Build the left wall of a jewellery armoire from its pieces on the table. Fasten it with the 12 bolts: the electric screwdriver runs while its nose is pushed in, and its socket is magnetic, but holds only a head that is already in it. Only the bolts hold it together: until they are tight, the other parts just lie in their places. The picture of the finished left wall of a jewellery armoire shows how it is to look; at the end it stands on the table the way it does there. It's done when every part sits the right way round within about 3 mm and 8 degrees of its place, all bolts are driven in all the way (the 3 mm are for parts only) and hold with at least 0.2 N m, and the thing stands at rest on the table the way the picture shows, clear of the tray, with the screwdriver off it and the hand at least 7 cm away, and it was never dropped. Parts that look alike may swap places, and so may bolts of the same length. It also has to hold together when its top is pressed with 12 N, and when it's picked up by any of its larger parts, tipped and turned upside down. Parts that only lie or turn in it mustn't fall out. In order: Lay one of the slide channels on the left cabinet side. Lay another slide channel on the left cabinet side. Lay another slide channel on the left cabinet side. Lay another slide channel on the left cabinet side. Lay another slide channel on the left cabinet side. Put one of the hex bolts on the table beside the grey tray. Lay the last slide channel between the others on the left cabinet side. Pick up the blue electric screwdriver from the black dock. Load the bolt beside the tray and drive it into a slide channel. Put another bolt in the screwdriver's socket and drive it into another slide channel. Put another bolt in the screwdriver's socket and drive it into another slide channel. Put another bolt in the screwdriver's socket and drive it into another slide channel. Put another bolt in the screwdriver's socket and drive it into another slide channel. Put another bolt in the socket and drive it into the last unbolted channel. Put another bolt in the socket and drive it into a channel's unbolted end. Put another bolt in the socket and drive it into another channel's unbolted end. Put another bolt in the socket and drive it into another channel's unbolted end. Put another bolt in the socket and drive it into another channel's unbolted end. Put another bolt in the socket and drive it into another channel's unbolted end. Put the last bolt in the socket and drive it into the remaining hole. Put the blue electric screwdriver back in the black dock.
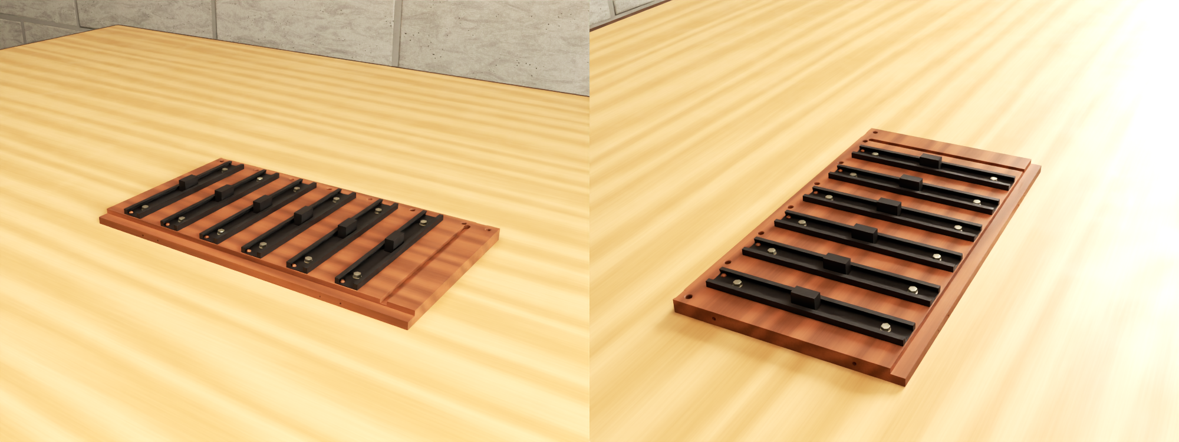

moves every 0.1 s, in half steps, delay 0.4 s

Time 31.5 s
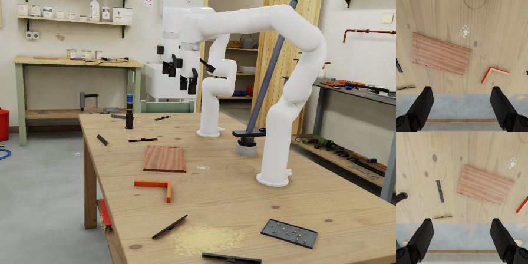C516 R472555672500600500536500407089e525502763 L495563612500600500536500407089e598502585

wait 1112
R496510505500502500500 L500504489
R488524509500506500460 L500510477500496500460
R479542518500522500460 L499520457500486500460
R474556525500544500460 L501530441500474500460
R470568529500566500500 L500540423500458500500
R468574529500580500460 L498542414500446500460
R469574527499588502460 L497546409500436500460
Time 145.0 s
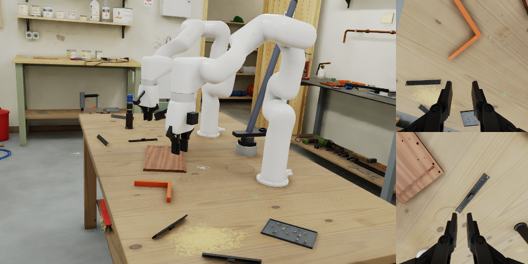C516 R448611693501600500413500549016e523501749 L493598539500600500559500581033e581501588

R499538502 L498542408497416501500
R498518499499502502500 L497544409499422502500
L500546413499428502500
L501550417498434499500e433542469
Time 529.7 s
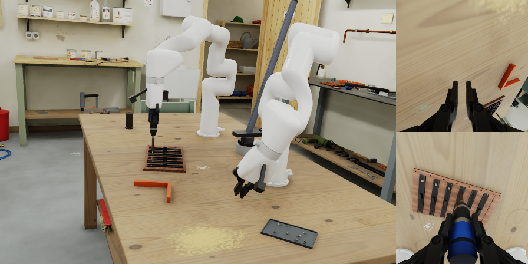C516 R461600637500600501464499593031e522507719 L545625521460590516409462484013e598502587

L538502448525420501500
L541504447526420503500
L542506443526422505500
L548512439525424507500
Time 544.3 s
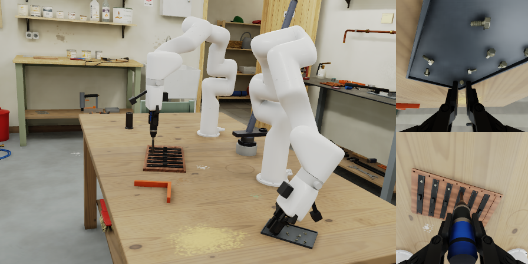C516 R461602637500600501464499593031e522507718 L566637491451587492517500402013e564510564

hold
R502500501
hold
hold
hold
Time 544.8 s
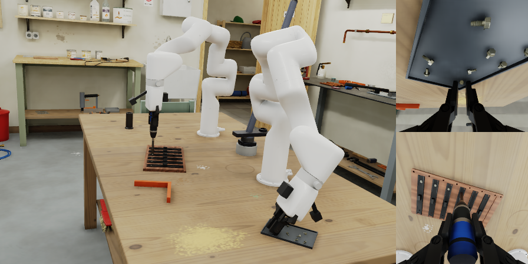C516 R461602637500600501464499593031e522507718 L566637491451587492517500402013e564510564

hold
hold
hold
hold
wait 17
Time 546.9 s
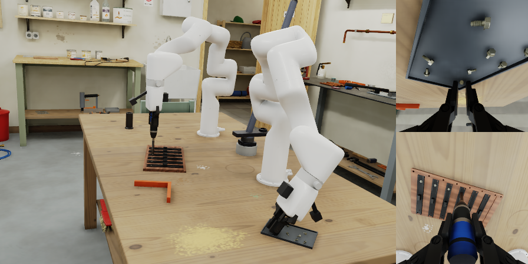C516 R461603637500600501464499593031e522507718 L566637491451587492517500402013e564510564

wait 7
R500500500 L500504500500500500494
R499504502
R501506503
R501508503
R503510503
R503516503 L499498504500500500497
R502520505
R502518505 L499504502
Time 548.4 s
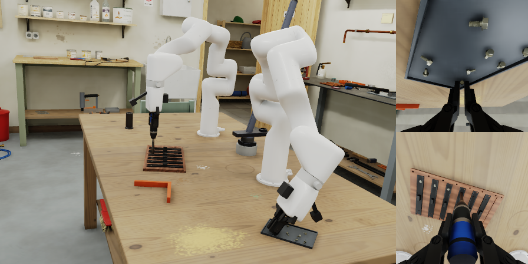C516 R461603637499600500464500593031e522507718 L566637490451587491518500402007e564510564

hold
hold
R505516504 L500504500
hold
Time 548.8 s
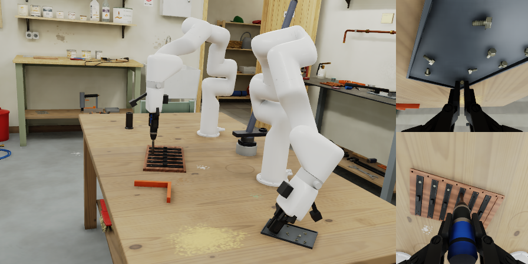C516 R461604637499600500464500593031e522507718 L566637491451587491518500402006e564510565

hold
hold
hold
hold
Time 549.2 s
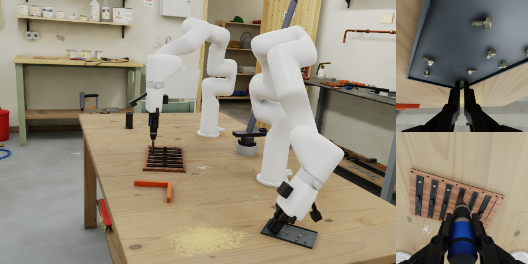C516 R461605637499600500464500593031e522507718 L566637491451587491518500402006e564510564

hold
hold
hold
R503516503
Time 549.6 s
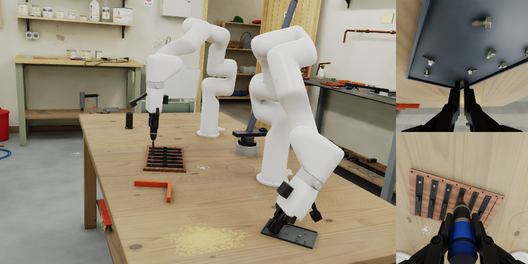C516 R461605637499600500464500593031e522507718 L566637491451587491518500402006e564510564

hold
hold
R502516505
hold
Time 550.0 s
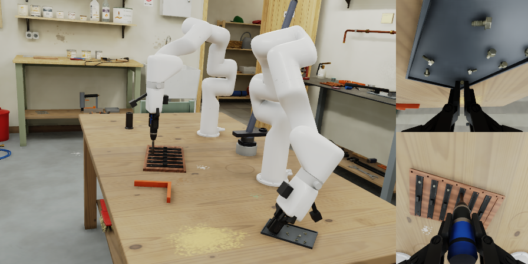C516 R461605637499600500464500593031e522507718 L566637491451587491518500402006e564510564

hold
hold
R503516503
hold
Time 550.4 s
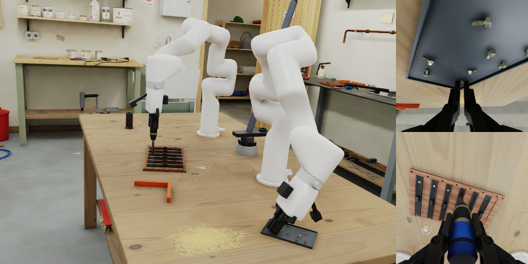C516 R461605637500600500464500593031e522507717 L566637491451587491518500402006e564510564

hold
R504516506
hold
R502516505
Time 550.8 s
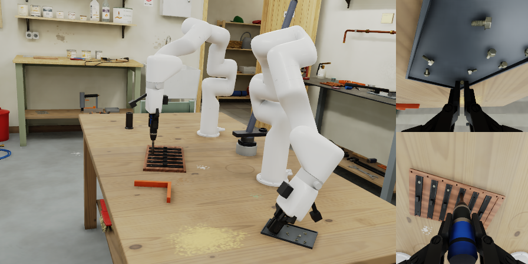C516 R461605637500600500464500593031e522507717 L566637491451587491518500402006e564510564

hold
hold
hold
hold
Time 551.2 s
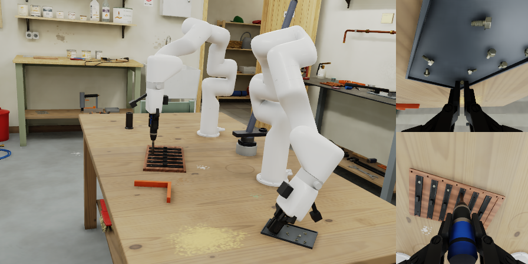C516 R461605637499600500464500593031e522507717 L566637491451587491518500402006e564510564

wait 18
L500500500
R502508501502494501500 L499488502500504500500
R501500498502490501500 L497474508499510497500
R499494497502492501500 L490468522497530490500
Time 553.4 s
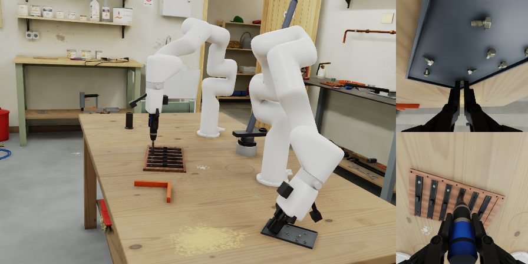C516 R461605637500600500464500593031e522507717 L566637491451587491518500402006e564510564

R499494497500496500500 L480474542499552487500
R498488499 L473484550499572487500
R500480500 L472498554500582487500
L469502555503590492500
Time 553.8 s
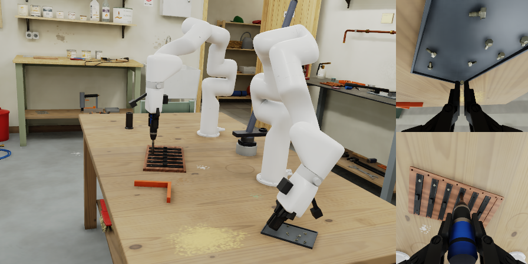C516 R461604637500600501460499592031e521508717 L566633492452587493512499401006e566509567

R500494500 L472500554507590498500e471510492
L474502552511584504500
L474508548512576509500
L483522534509558510500
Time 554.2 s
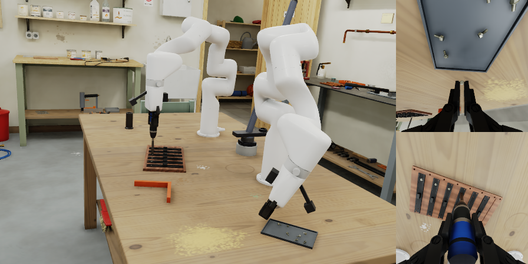C516 R460602637499600501459499591031e521507718 L560631503463591516459499409006e570506572

L491530520508538507500
L497526509507520505500
L497516503
L500510500500500500500
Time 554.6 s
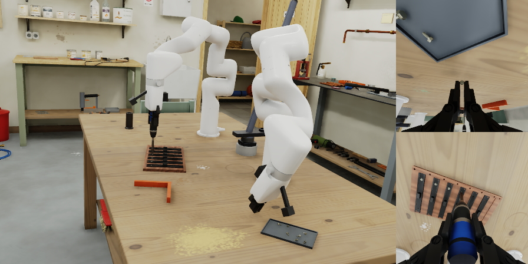C516 R460602637499600501459499591031e521507718 L555632513476589540415501447006e564508570

L500508500
hold
hold
hold
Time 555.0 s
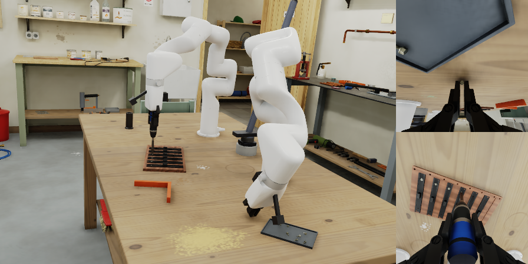C516 R460602637500600501459499591031e521507718 L554637515479586546409500458006e558512566

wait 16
L500502500500500500505
hold
hold
hold
hold
hold
L502502501
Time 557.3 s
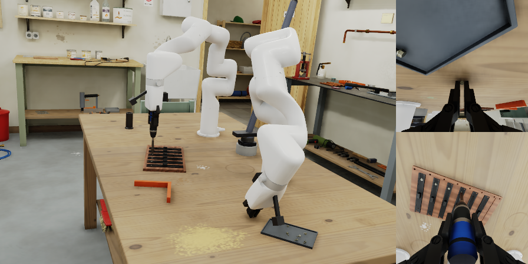C516 R460602637500600501459499591031e521507718 L554637515479587546409500458006e558512565

L502498501
L499496502491500495500
L498496506474500488500
L495500509460500481500
L498504512449498475500
